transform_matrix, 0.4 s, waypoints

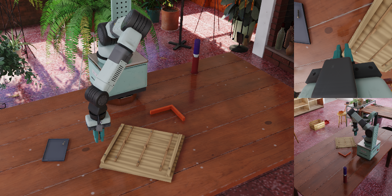R 397 -278 89, -7 1 -100, 13 99 0, 13. Camera 1553 -698 1068, -73 42 -54, 48 88 2
matrix: -0.989 0.129 -0.071 0.397 0.129 0.992 0.010 -0.278 0.072 0.001 -0.997 0.089; gripper: 0.013

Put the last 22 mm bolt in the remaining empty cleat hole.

matrix: -0.829 0.466 -0.308 0.307 0.437 0.885 0.162 -0.360 0.348 0.000 -0.937 0.071; gripper: 0.012
